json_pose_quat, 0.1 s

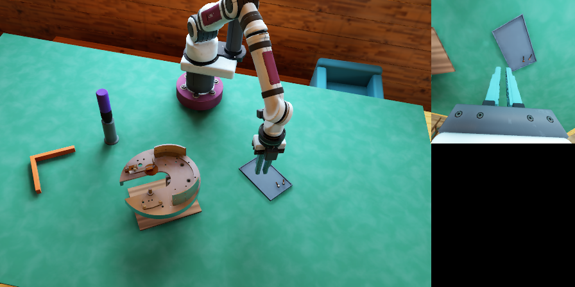R 370 254 106, 0 0 -100, -30 95 0, 11. Camera 1067 175 1042, -63 -6 -77, -18 98 7
{"arm": {"position": [0.370, 0.254, 0.106], "rotation": [0.000, -0.152, 0.988, -0.001], "gripper": 0.011}}

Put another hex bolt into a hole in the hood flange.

{"arm": {"position": [0.349, 0.289, 0.080], "rotation": [-0.002, -0.208, 0.978, 0.004]}}
